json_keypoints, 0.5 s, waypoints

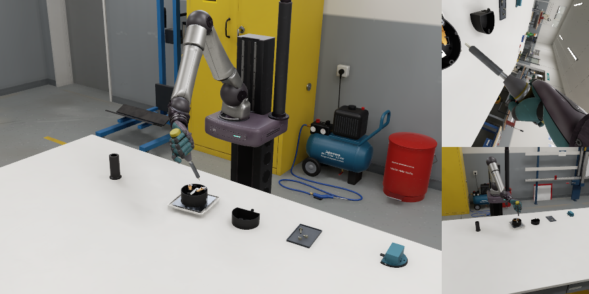R 627 151 221, 89 1 -46, -1 100 1, 0, tips 36 62 104, 20 35 74, 6 34 74, -9 28 69, -20 27 69. Base. Camera 1723 1160 880, -74 -55 -38, -60 80 1
{"arm": {"points": [520.1, 149.8, 275.8, 626.9, 141.5, 220.8, 626.7, 161.5, 221.0], "thumb": [35.5, 62.0, 103.8], "index": [19.8, 35.2, 74.2], "middle": [5.8, 34.2, 74.0], "ring": [-9.0, 27.7, 69.2], "little": [-19.9, 27.2, 69.0]}, "base": [0.0, 0.0, 0.000]}

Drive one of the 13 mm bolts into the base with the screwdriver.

{"arm": {"points": [468.0, 114.7, 266.0, 585.1, 133.7, 245.9, 580.0, 152.9, 243.8], "thumb": [33.9, 73.0, 96.9], "index": [20.9, 42.2, 51.8], "middle": [6.3, 43.3, 50.1], "ring": [-11.0, 41.6, 50.2], "little": [-22.9, 40.2, 45.0]}}
